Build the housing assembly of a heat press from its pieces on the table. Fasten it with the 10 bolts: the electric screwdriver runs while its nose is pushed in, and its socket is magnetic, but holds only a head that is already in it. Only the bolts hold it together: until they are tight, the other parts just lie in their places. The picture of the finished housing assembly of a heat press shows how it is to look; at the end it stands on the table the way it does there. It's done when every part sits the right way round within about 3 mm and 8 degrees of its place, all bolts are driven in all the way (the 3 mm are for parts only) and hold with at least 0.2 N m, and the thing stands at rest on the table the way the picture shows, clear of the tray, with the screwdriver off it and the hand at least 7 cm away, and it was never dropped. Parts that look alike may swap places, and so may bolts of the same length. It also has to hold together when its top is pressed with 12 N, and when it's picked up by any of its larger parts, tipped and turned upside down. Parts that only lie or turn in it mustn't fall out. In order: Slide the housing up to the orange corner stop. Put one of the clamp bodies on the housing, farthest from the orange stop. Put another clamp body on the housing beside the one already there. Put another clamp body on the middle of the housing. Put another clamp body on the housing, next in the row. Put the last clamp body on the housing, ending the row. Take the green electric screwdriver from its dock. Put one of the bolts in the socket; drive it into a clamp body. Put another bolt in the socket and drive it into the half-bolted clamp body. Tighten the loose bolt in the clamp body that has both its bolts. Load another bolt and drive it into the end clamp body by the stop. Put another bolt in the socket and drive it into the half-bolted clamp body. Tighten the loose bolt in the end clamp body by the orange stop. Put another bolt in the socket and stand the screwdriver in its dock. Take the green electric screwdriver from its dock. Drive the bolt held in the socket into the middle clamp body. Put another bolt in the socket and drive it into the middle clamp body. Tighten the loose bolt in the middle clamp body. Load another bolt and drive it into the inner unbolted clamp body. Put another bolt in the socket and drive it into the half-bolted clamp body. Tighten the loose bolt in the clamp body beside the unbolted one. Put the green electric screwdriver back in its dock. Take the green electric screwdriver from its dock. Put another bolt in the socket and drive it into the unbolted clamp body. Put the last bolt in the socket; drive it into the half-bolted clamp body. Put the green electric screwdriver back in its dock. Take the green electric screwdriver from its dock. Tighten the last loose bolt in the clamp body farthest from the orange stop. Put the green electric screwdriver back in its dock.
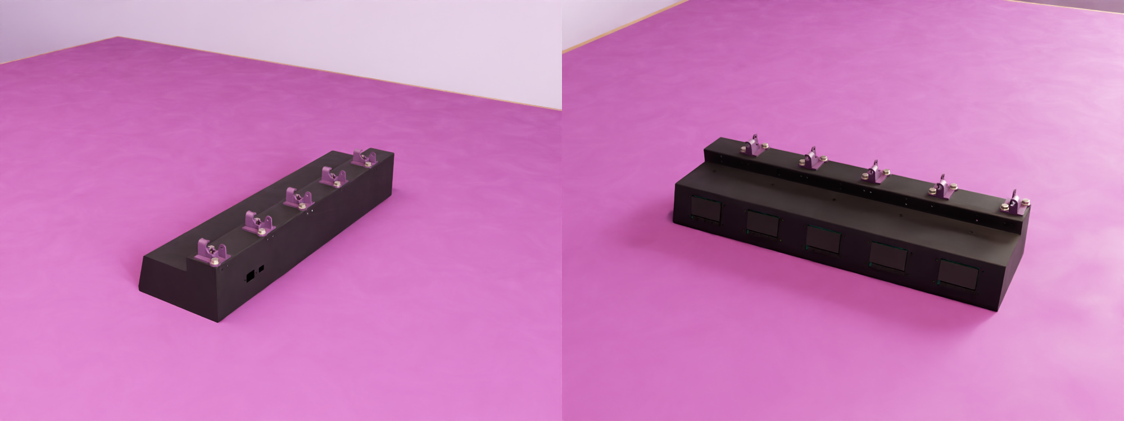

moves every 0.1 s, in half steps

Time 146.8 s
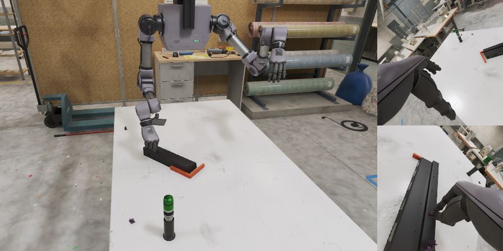C527 R457694553495600507552508415000t514537624i521552626m505544568r488541561l473539555e437631648 L609596575500600500524500597096t515512623i526395624m505394625r484394622l460398603e610604656

Ri501510499m500500504r500499504l500499503
Rt500497500i500504500m500500504r500499504l500499503
Rm500500503r500500503l500500502
R500498500t500502500m500500502
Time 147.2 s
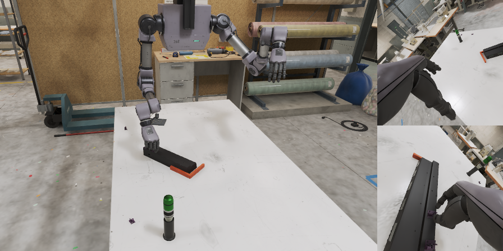C527 R457694553495600507552508415006t515531624i522560625m505544573r489540565l473537558e437631648 L609596575500600500524500597096t515512623i526395624m505394625r484394622l460398603e610604656

R500494500r500500501l500500501
R500488497m500500501
R500484497
R497480494
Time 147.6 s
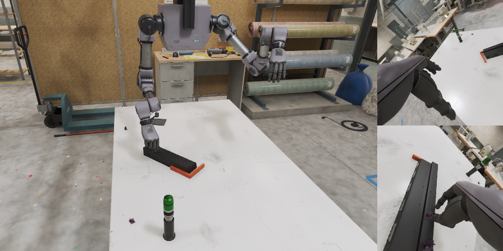C527 R457692552495600507552508415004t515533624i522560625m505544574r489540566l473538559e437631648 L609596575500600500524500597096t515512623i526395624m505394625r484394622l460398603e610604656

R493478493
R488476489
R488476489
hold
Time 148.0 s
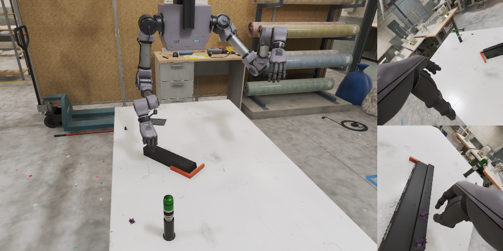C527 R455687550495600506552508415003t515533624i522560625m505544574r489540566l473538559e434630646 L609596575500600500524500597096t515512623i526395624m505394625r484394622l460398603e610604656

hold
hold
hold
hold
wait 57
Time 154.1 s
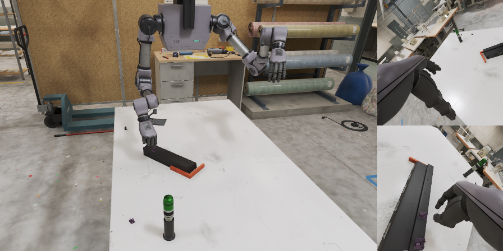C527 R455687550495600507552508415003t515533624i522560625m505544574r489540566l473538559e434630646 L609596575500600500524500597096t515512623i526395624m505394625r484394622l460398603e610604656

R497496503500502500500
R491492510499506504500
R480488522496510507500
R469482540493516510500
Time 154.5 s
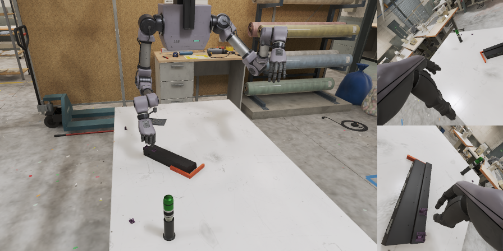C527 R452684554491600505547508412003t515533624i522560625m505544574r489540566l473538559e433630650 L609596575500600500524500597096t515512623i526395624m505394625r484394622l460398603e610604656

R460478550491522516500
R456482555491524519500
R456486555490526520500
R455492556490528520500
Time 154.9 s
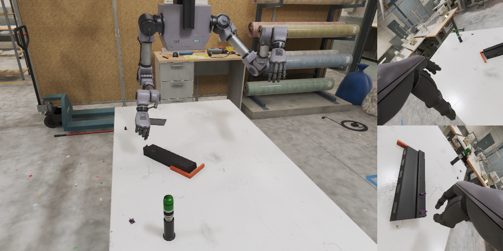C527 R442680565479598500529507404003t515533624i522560625m505544574r489540566l473538559e434629665 L609596575500600500524500597096t515512623i526395624m505394625r484394622l460398603e610604656

R453498558488528519500
R451500558488526519500
R451500558490526520500
R453502558490526520500
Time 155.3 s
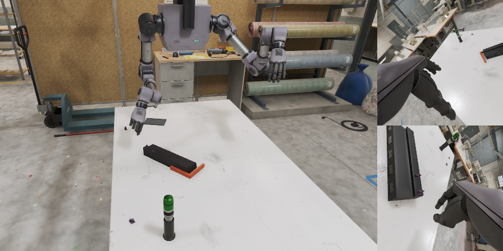C527 R431680578465594498508501400003t515533624i522560625m505544574r489540566l473538559e434624680 L609596575500600500524500597096t515512623i526395624m505394625r484394622l460398603e610604656

R455504559490526520500
R452506559490528520500
R451504558490528520500
R456500555490526520500
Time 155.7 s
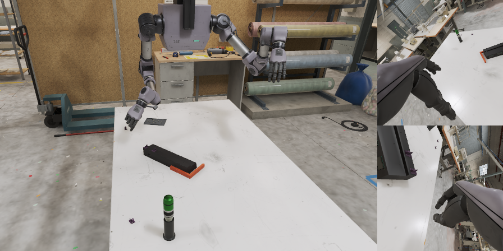C527 R420680590452587500488493401003t515533624i522560625m505544574r489540566l473538559e433619691 L609596575500600500524500597096t515512623i526395624m505394625r484394622l460398603e610604656

R456496558490526520500
R453496558490528520500
R448498558490528520500
R449498556490528520500
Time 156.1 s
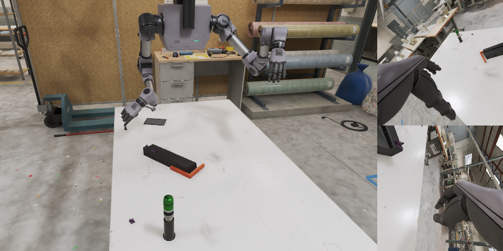C527 R409679603439579504470482406003t515533624i522560625m505544574r489540566l473538559e430614697 L609596575500600500524500597096t515512623i526395624m505394625r484394622l460398603e610604656

R453498555490526520500
R457498548490524518500
R464498537492520515500
R473498527495514512500
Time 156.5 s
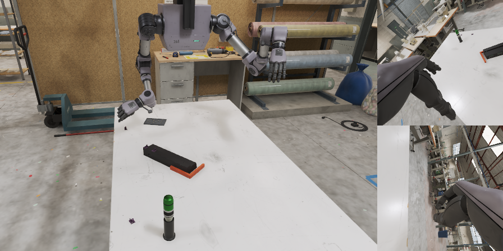C527 R400678613431572509458471414003t515533624i522560625m505544574r489540566l473538559e427612699 L609596575500600500524500597096t515512623i526395624m505394625r484394622l460398603e610604656

R485498516497508506500
R493500507
hold
hold
hold
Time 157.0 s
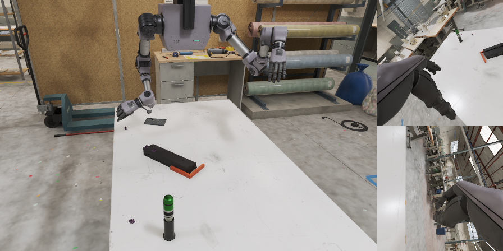C527 R399678614431571510457470415003t515533624i522560625m505544574r489540566l473538559e426611700 L609596575500600500524500597096t515512623i526395624m505394625r484394622l460398603e610604656

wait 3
B499502498
B493511487
B486524471
B480534460
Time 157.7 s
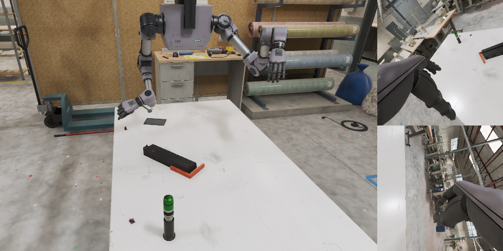C527 R400678622431571513453470417003t515533624i522560625m505544574r489540566l473538559e431611707 L608596574500600500528500596096t515512623i526395624m505394625r484394622l460398603e613604656

B480535459
B484528467
B492514483
hold
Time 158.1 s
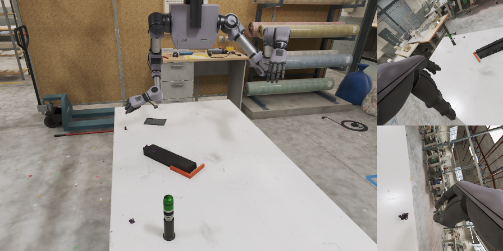C527 R406679642433571520446470421003t515533624i522560625m505544574r489540566l473538559e445611722 L609596574501600500537499593096t515512623i526395624m505394625r484394622l460398603e621604654

hold
hold
hold
hold
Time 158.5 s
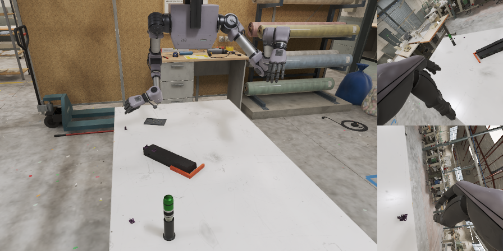C527 R405678640433571520446470421003t515533624i522560625m505544574r489540566l473538559e444611721 L608596574501600500537500593096t515512623i526395624m505394625r484394622l460398603e620604654

hold
hold
hold
hold
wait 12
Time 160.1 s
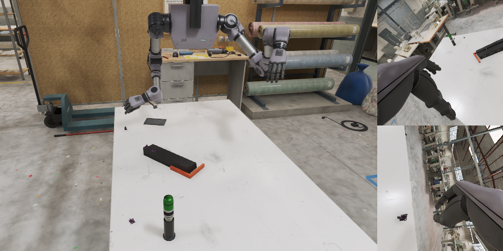C527 R405678640433571520446470421003t515533624i522560625m505544574r489540566l473538559e444611721 L608596574500600500537500593096t515512623i526395624m505394625r484394622l460398603e621604654

R500510500
R500522500
R500540497
R500556497
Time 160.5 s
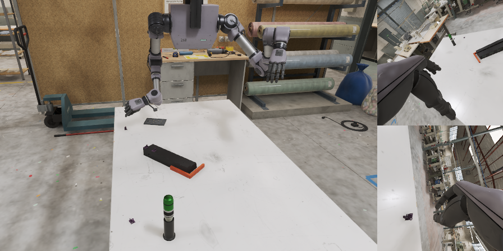C527 R405685640432571520446470421003t515533624i522560625m505544574r489540566l473538559e444613719 L608596574501600500537500593096t515512623i526395624m505394625r484394622l460398603e621604654

R500562497
R501560499500502500500
R501546499
R501530499
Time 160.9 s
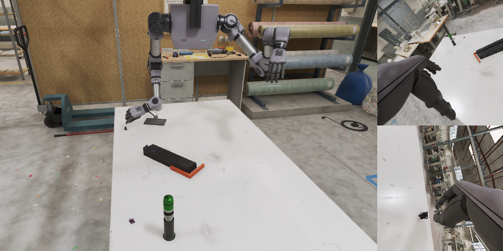C527 R405696640432571520445470422003t515533624i522560625m505544574r489540566l473538559e445618713 L608596574501600500537500593096t515512623i526395624m505394625r484394622l460398603e621604654

R501516501
hold
R500500500
hold
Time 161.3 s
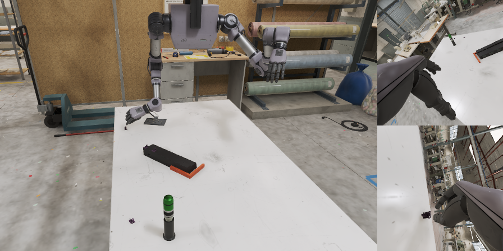C527 R406697640432571520445470422003t515533624i522560625m505544574r489540566l473538559e445618712 L608596574500600500537500593096t515512623i526395624m505394625r484394622l460398603e621604654

hold
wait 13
R497504500
R494512497
R490518496501498501500
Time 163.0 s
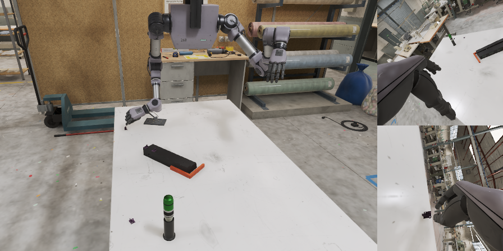C527 R405699640433571520445470422003t515533624i522560625m505544574r489540566l473538559e445619711 L608596574500600500537500593096t515512623i526395624m505394625r484394622l460398603e621604654

R486524498
R484524499
R484520499
R489514501
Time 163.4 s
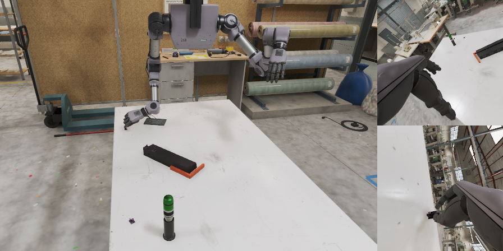C527 R402703639432570520446470421003t515533624i522560625m505544574r489540566l473538559e443620708 L608596574500600500537500593096t515512623i526395624m505394625r484394622l460398603e621604654

R493510502
hold
hold
R500500500
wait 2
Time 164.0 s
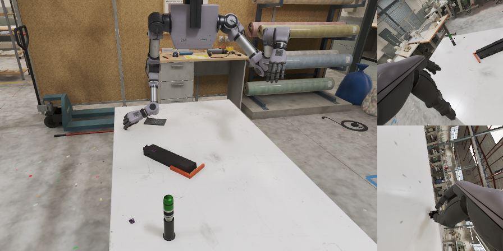C527 R401705640432570520446470421003t515533624i522560625m505544574r489540566l473538559e442620707 L608596574500600500537500593096t515512623i526395624m505394625r484394622l460398603e621604654

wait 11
Rt500502500i500497500
Rt500504500i500496500
Rt500504500i500495500
Rt500504500i500495500
Rt500504500i500495500
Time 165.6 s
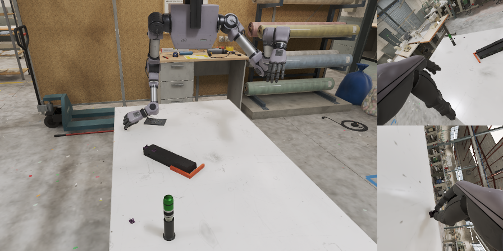C527 R401705640432570520446470421000t515537624i521555626m505544574r489540566l473538559e442620707 L608596574500600500537500593096t515512623i526395624m505394625r484394622l460398603e621604654

Rt500504500i500495500
Rt500502499i500497499
Rt501504498i500495497m500500498r500500498l500500498
Rm500500497r500500497
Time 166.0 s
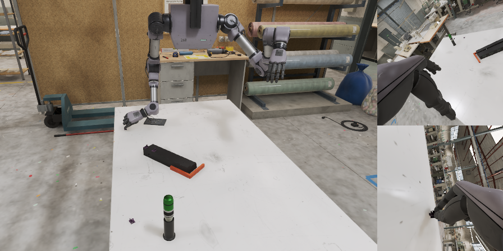C527 R401705640432570520446470421000t515539624i521551626m505544574r489540565l473538559e442620707 L608596574500600500537500593096t515512623i526395624m505394625r484394622l460398603e621604654

R500496500t501506499i500495498m500500497l500500497
R500492500m500500497r500500497
R500488500m500500497r500501498l500501498
R500484500
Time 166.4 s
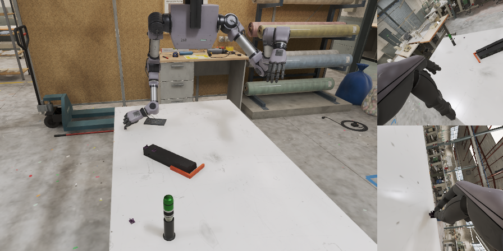C527 R401703639432571520446470421000t515540624i521551626m505544570r489540562l473538556e442620708 L608596574500600500537500593096t515512623i526395624m505394625r484394622l460398603e621604654

R501480501r500501499
R501480501
R500480500
R500482500
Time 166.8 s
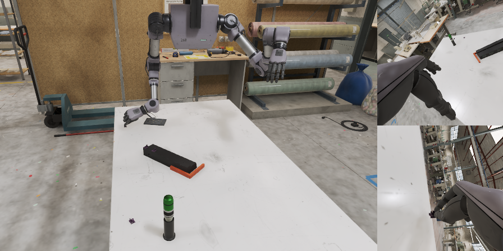C527 R401699640432571520446470421000t515540624i521551626m505544569r488541561l473538555e442618711 L608596574500600500537500593096t515512623i526395624m505394625r484394622l460398603e621604654

R500486500
R500492500
hold
hold
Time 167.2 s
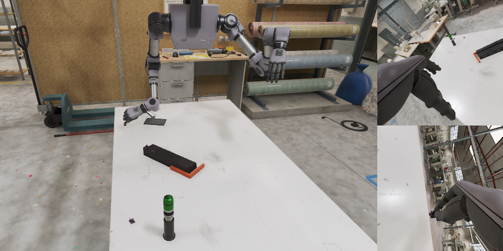C527 R401697640432570520446470421000t515540624i521551626m505544569r488541561l473538555e442618712 L608596574500600500537500593096t515512623i526395624m505394625r484394622l460398603e621604654

hold
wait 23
R501496499
R503486494501498496500
R505472491501496493500
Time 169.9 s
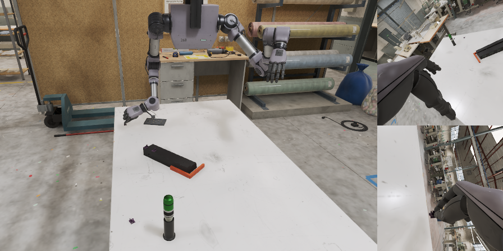C527 R402695639433572520446472421000t515540624i521551626m505544569r488541561l473538555e441617713 L608596574500600500537500593096t515512623i526395624m505394625r484394622l460398603e621604654

R506450484502494489500
R507436477505492483500
R505438467507488477500
R505454459507486474500
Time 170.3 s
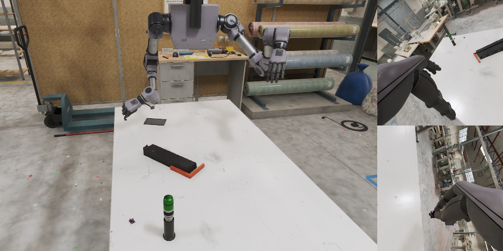C527 R403683633443580518449483416000t515540624i521551626m505544569r488541561l473538555e438613718 L608596574500600500537500593096t515512623i526395624m505394625r484394622l460398603e621604654

R506474452507486471500
R509488451508486470500
R510494450508484467500
R510496450508484467500
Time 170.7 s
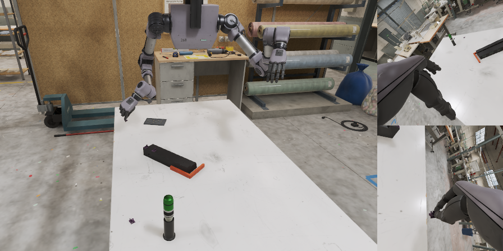C527 R406681622461590518457499410000t515540624i521551626m505544569r488541561l473538555e429613714 L608596574500600500537500593096t515512623i526395624m505394625r484394622l460398603e621604654

R507498450508484467500
R509498451508484467500
R510496450508484467500
R511498448510484466500
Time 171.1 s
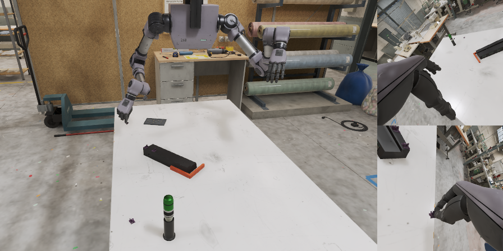C527 R409681612481596521470514406000t515540624i521551626m505544569r488541561l473538555e415611705 L608596574500600500537500593096t515512623i526395624m505394625r484394622l460398603e621604654

R511498446510484466500t501505498
R510496444510486466500
R510500447508486467500
R509502449508484467500
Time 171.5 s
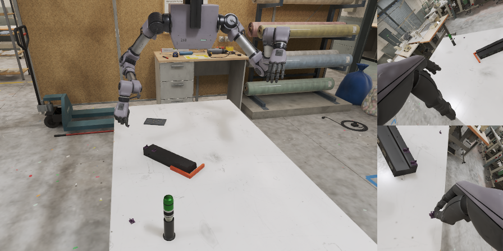C527 R412681600503596526486527405000t514540624i521551626m505544569r488541561l473538555e402608691 L608596574501600500537500593096t515512623i526395624m505394625r484394622l460398603e620604654

R507502450510484466500
R506500449510486466500t501505499
R509500446508486464500
R511500446507484466500
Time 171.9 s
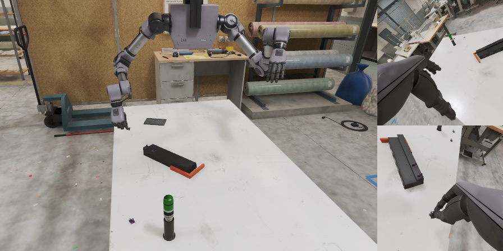C527 R414681589523591534505534406000t514540624i521551626m505544569r488541561l473538555e395607676 L608596574501600500537500593096t515512623i526395624m505394625r484394622l460398603e620604654

R510500450508484467500
R507500450508484467500
R507498450508486467500
R509498451508486467500
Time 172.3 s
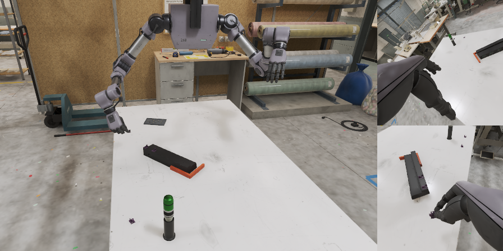C527 R417680579540580544525536410000t514540624i521551626m505544569r488541561l473538555e398610659 L608596574501600500537500593096t515512623i526395624m505394625r484394622l460398603e620604654

R510494453508486470500
R510492456507488474500
R508492467505490483500
R506494481502494489500
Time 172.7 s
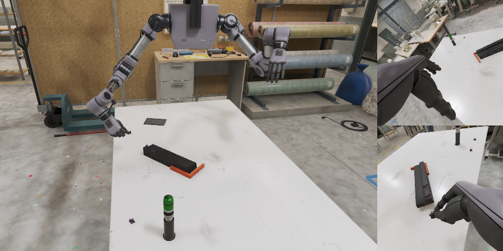C527 R419678571549571551539534414000t514540624i521551626m505544569r488541561l473538555e406611641 L608596574501600500537500593096t515512623i526395624m505394625r484394622l460398603e620604654

R504498493
hold
hold
hold
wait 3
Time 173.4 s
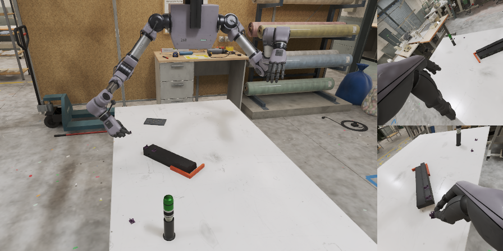C527 R420678570550570551539534415000t514540624i521551626m505544569r488541561l473538555e407610639 L608596574500600500537500593096t515512623i526395624m505394625r484394622l460398603e621604654

R500500500501498499500 B502500504
B510503517
R501500499500500500500 B521506535
R505500494 B531510550
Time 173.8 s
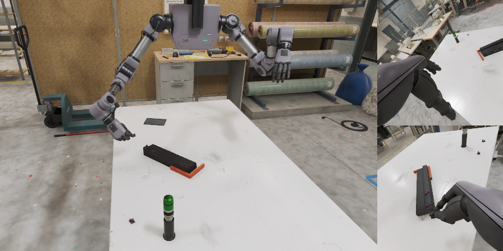C527 R430678559547569555546534418000t514540624i521551626m505544569r488541561l473538555e411610629 L618596576500600500530500595096t515512623i526395624m505394625r484394622l460398603e624604656

B535511557
B534511556
B527508545
B516505527
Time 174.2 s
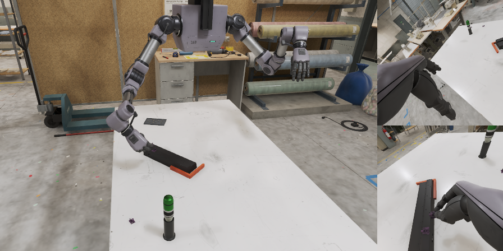C527 R457678536538569561558534426000t514540624i521551626m505544569r488541561l473538555e428610601 L641596581500600500516500599096t515512623i526395624m505394625r484394622l460398603e634604662

hold
hold
hold
hold
